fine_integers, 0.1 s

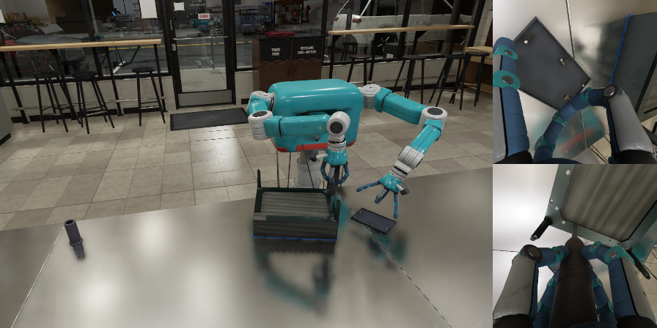R 538 -98 219, -1 3 -100, -80 60 3, 25, tips 0 -19 122, 18 0 122, 0 20 122, -19 0 122. L 521 96 83, 2 -50 -87, 64 -66 39, 0, tips 0 4 111, 83 0 118, 0 -5 111, -83 0 118. Base. Camera 1484 -544 793, -89 12 -45, 15 99 -3
53778,-9751,21854,-14016,28085,497,2519,0,-1900,12220,1842,0,12200,0,1959,12207,-1933,0,12192,52126,9603,8292,24751,9077,-2191,0,0,372,11055,8315,0,11830,0,-492,11068,-8326,0,11822,0,0,0

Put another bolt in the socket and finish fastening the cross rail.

53788,-9756,20983,-14041,28117,550,1018,100,484,10735,-1556,600,9801,300,-1643,9607,1169,600,10092,51868,9344,8607,24898,7081,-1749,0,0,90,10818,8314,0,11780,0,-56,10677,-8246,0,11807,13,1,1
